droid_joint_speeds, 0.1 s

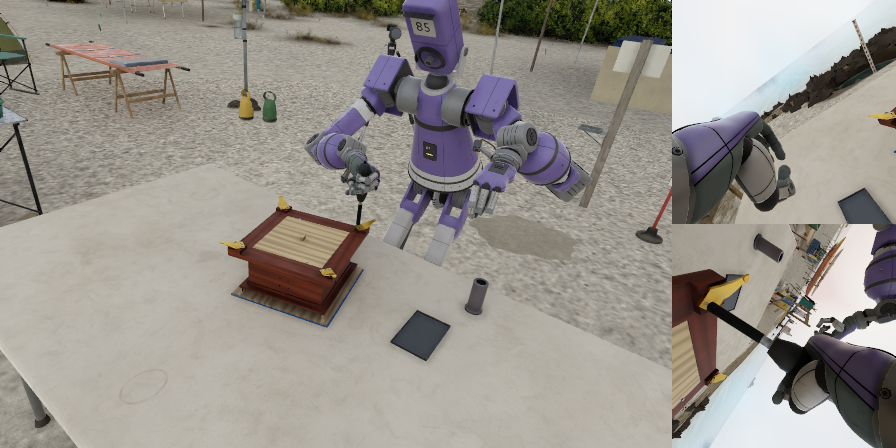R joints 69 27 -52 112 21 -32 -60, 590 54 281, 98 16 -9, -17 98 -5, 0, tips 12 51 117, 20 32 117, 6 40 71, -10 38 69. L joints 66 63 -17 109 48 -71 31, 582 368 324, 34 2 -94, -94 -8 -34, 3, tips 18 -34 106, 18 -60 108, 6 -44 74, -10 -40 66. Torso joints 424. Base. Camera 1449 624 763, -71 -51 -49, -61 79 7

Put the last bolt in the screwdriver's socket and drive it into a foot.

[-0.02, 0.00, 0.00, -0.01, -0.02, 0.02, 0.00, 1.00, 0.000, 0.000, 0.000, 0.000, 0.000, 0.000, 0.000, 0.000, 0.000, 0.000, 0.000, 0.000, 0.00, 0.00, 0.00, 0.00, 0.00, 0.00, 0.00, 0.97, 0.000, 0.000, 0.000, 0.000, 0.000, 0.000, 0.000, 0.000, 0.000, 0.000, 0.000, 0.000, 0.000, 0.000, 0.000, 0.00]
